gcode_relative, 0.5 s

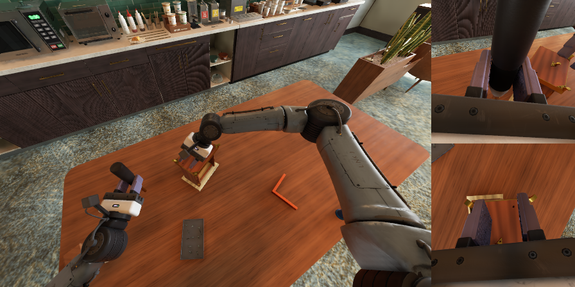R 519 -63 276, -1 61 -80, 73 55 41, 36. L 513 126 309, 87 -49 0, -49 -87 0, 30. Base. Head -27 54. Camera 225 -33 765, 52 -27 -81, -45 -89 0

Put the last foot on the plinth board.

T1 G91 G1 X14.1 Y-29.9 Z1.2 A-18.4 B-10.8 C33.0 S35.7
T2 G91 G1 X0.0 Y0.0 Z0.0 A0.0 B0.0 C0.0 S0.0
